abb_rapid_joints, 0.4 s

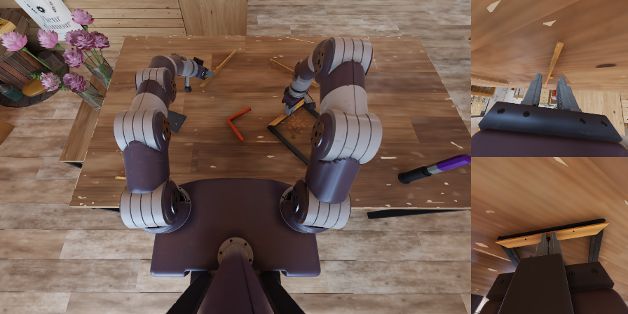R joints 7 40 30 73 -1 38 -45, 512 -245 39, -1 -1 -100, 64 -77 0, 7. L joints 4 62 28 37 63 30 -90, 725 136 56, 58 -41 -71, 58 82 0, 31. Torso joints 652. Base. Head 0 68. Camera 1 0 743, 37 0 -93, 0 -100 0
T_ROB_R: MoveAbsJ [6.7,39.8,30.5,72.5,-1.4,37.7,-45.1], vmax, fine, tool0;
T_ROB_R: g_MoveTo 6.5;
T_ROB_L: MoveAbsJ [4.1,62.4,28.0,37.0,62.8,30.2,-89.8], vmax, fine, tool0;
T_ROB_L: g_MoveTo 31.4;
Set_torso [652.3];
Set_base [0.0,0.0,0.0];
Set_head [-0.1,67.9];

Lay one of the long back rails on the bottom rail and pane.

T_ROB_R: MoveAbsJ [6.6,40.4,30.8,72.3,-1.4,36.7,-45.0], vmax, fine, tool0;
T_ROB_R: g_MoveTo 0.0;
Set_base [0.0,0.2,0.0];
